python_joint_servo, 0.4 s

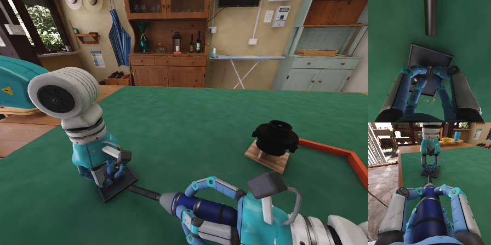R joints -2 33 -52 127 -153 26 -55, 273 -10 70, 42 85 -32, 54 -51 -67, 28, tips 0 -21 122, 21 0 122, 0 21 123, -21 0 122. L joints 62 48 -83 112 -113 74 -83, 371 184 15, 0 0 -100, -95 -32 0, 21, tips 0 17 123, 17 0 123, 0 -17 123, -16 0 123. Torso joints 443. Base. Head 0 32. Camera 166 0 298, 85 0 -52, 0 -100 0
right.servo_j([-0.028, 0.583, -0.903, 2.222, -2.671, 0.457, -0.964])
right.gripper.move(0.028)
right.move_thumb(0.000, -0.021, 0.122)
right.move_index(0.021, 0.000, 0.122)
right.move_middle(0.000, 0.021, 0.123)
right.move_ring(-0.021, 0.000, 0.122)
left.servo_j([1.079, 0.842, -1.452, 1.948, -1.974, 1.291, -1.447])
left.gripper.move(0.021)
left.move_thumb(0.000, 0.017, 0.123)
left.move_index(0.017, 0.000, 0.123)
left.move_middle(0.000, -0.017, 0.123)
left.move_ring(-0.016, 0.000, 0.123)
torso.move(0.443)
base.move(0.000, 0.000, 0.000)
head.move(0.003, 0.552)

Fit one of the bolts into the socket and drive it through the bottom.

right.servo_j([-0.028, 0.424, -0.873, 2.108, -2.611, 0.506, -1.106])
right.gripper.move(0.013)
right.move_thumb(0.001, 0.008, 0.103)
right.move_index(-0.021, 0.003, 0.084)
right.move_middle(0.003, -0.023, 0.083)
right.move_ring(0.018, 0.003, 0.090)
left.servo_j([1.078, 0.841, -1.453, 1.947, -1.975, 1.291, -1.447])
left.gripper.move(0.020)
left.move_thumb(0.000, 0.018, 0.123)
base.move(0.000, 0.000, -0.001)
